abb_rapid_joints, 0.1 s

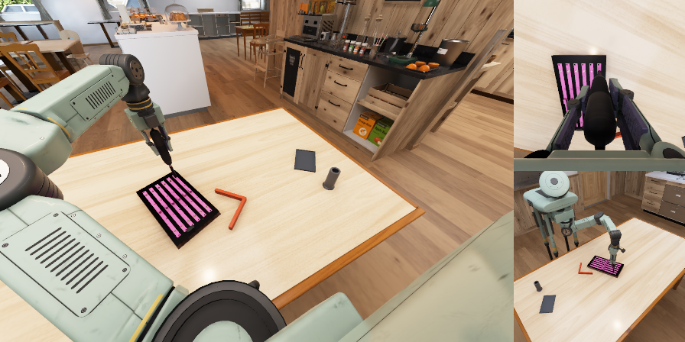R joints -43 113 91 72 68 96 -51, 817 54 179, 0 0 -100, 36 -93 0, 31. Torso joints 579. Base. Head -26 45. Camera 229 -36 551, 63 -31 -71, -44 -90 0
MoveAbsJ [-43.3,112.7,91.2,72.2,67.9,95.7,-50.9], vmax, fine, tool0;
g_MoveTo 30.5;
Set_torso [579.3];
Set_base [0.0,0.0,0.0];
Set_head [-26.1,45.1];

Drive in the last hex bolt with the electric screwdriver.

g_MoveTo 0.5;
